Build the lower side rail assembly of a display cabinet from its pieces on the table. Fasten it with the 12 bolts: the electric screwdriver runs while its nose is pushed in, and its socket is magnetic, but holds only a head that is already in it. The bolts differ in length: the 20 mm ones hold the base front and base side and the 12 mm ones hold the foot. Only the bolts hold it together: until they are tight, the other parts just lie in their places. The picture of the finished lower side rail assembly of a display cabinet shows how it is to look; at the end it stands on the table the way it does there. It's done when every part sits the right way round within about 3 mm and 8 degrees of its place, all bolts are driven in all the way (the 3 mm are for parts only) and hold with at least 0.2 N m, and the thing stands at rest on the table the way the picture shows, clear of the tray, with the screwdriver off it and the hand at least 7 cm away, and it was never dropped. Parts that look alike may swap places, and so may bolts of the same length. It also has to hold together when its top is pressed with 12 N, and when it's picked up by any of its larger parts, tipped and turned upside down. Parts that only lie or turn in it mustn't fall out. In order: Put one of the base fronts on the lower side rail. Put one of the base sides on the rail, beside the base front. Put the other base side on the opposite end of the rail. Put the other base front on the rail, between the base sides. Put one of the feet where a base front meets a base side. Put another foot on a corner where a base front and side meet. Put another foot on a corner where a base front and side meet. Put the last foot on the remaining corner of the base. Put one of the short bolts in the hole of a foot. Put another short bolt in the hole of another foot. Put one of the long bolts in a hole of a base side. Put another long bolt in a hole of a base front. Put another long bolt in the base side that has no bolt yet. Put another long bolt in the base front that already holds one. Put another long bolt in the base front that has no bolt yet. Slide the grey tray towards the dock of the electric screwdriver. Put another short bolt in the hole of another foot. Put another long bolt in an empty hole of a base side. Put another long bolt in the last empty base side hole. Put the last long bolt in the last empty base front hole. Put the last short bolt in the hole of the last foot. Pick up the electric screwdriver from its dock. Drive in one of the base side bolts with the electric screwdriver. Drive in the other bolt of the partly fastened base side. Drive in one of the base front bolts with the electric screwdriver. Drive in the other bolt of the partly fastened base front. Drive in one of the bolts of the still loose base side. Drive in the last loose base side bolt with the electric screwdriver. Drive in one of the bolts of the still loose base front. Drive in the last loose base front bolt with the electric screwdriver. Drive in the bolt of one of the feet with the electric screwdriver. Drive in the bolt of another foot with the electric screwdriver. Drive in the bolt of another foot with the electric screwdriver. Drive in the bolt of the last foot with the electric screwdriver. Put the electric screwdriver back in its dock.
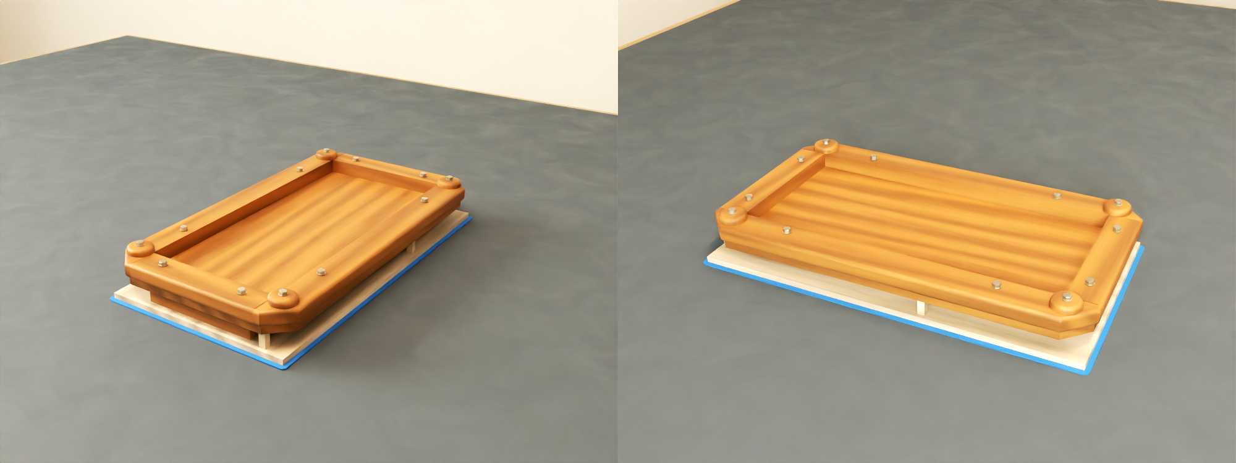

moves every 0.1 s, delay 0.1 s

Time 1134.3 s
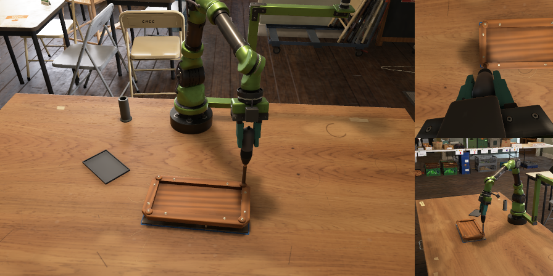C537 R531655447501598478400500494035e496578526

R500500502
hold
R500502501
R500503501
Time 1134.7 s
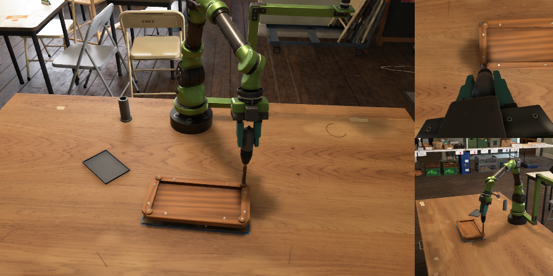C537 R531656447501597477400500494035e496577526

R500504502
R500505502
hold
hold
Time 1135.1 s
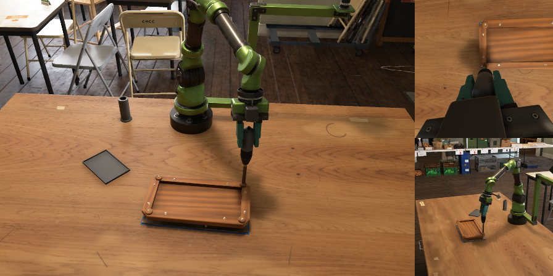C537 R531656447501597477400500494035e496577526

hold
R500504501
hold
hold
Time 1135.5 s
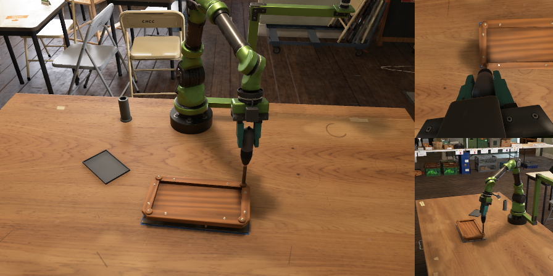C537 R531656447501597477400500494035e496577526

hold
hold
hold
R500504501
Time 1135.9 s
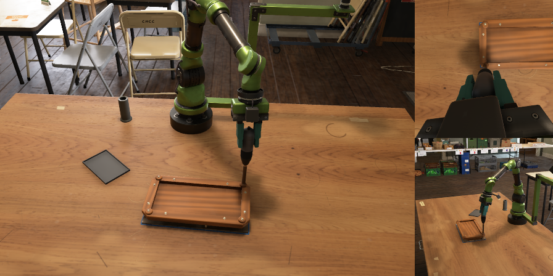C537 R531656447501597477400500494035e496577526

hold
hold
hold
R499504501
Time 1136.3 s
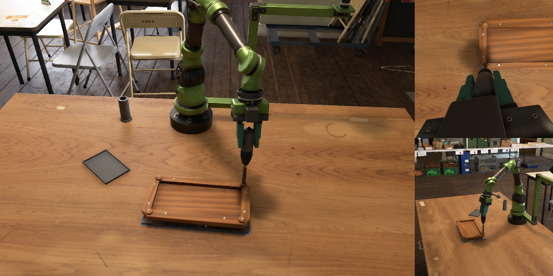C537 R531656447501597477400500494035e496577526

hold
hold
R500504501
hold
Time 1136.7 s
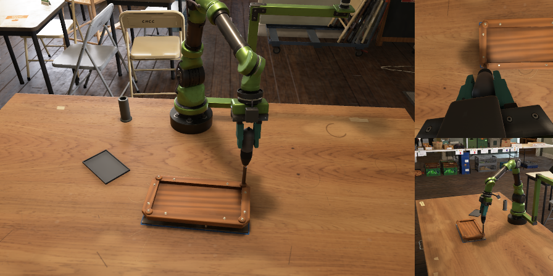C537 R531657447501597477400500494035e496577526

hold
hold
hold
hold
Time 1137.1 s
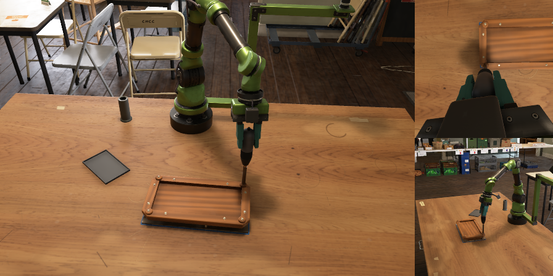C537 R531657447501597477400500494035e496577526

hold
R500504501
hold
hold
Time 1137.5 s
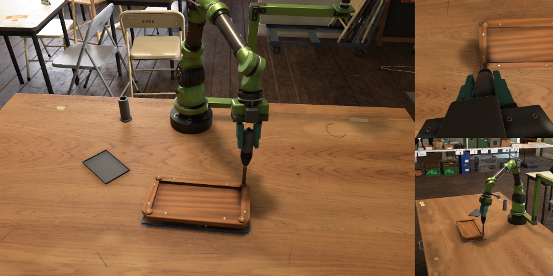C537 R531657447501597477400500494035e496577526

hold
hold
hold
R500504501
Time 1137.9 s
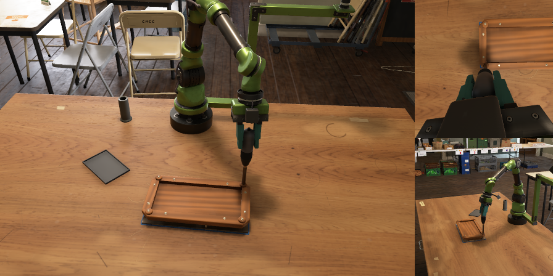C537 R531657447501597477400500494035e496577526

hold
hold
R499504502
hold
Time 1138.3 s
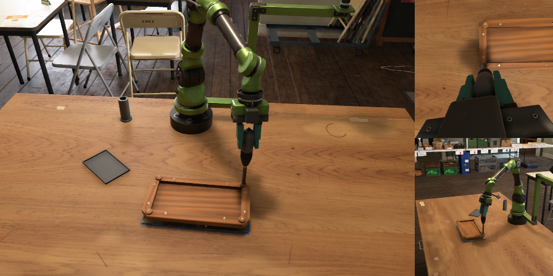C537 R531657447501597477400500494035e496577526

hold
hold
hold
hold
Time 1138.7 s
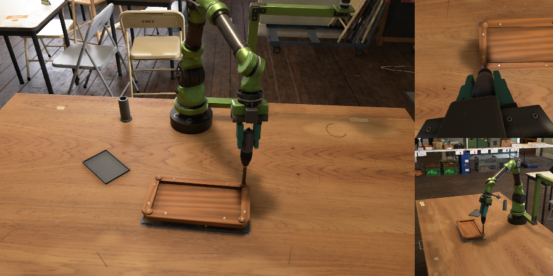C537 R531657447501597477400500494035e496577526

hold
hold
hold
hold
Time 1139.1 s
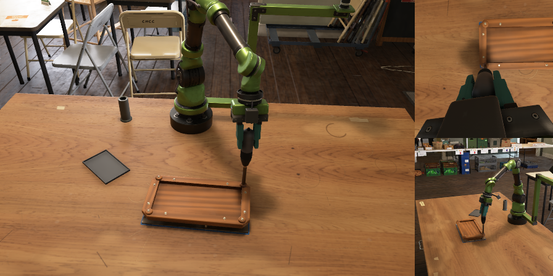C537 R531657447501597477400500494035e496577526

hold
hold
hold
hold
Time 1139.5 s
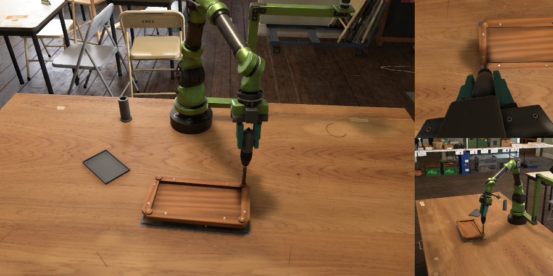C537 R531657447501597477400500494035e496577526

hold
hold
hold
hold
